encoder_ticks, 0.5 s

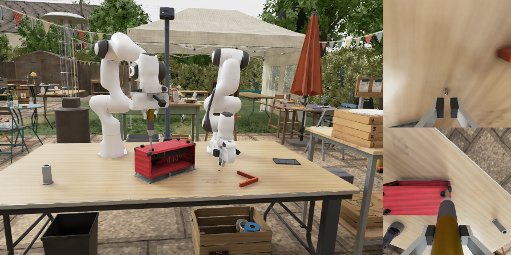R joints -13 -3 40 122 3 59 -10, 531 -106 1090, 2 2 -100, 59 -81 0, 34. L joints -8 14 18 164 -1 2 115, 400 281 801, 2 -8 -100, 97 26 0, 9. Camera 1767 -81 1281, -97 14 -19, 13 99 2
1903,2009,2508,3438,2081,2721,1934,34,1959,2202,2250,3914,2035,2066,3361,9

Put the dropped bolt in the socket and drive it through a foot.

1904,2018,2508,3448,2075,2705,1937,24,1959,2202,2250,3914,2035,2066,3361,9
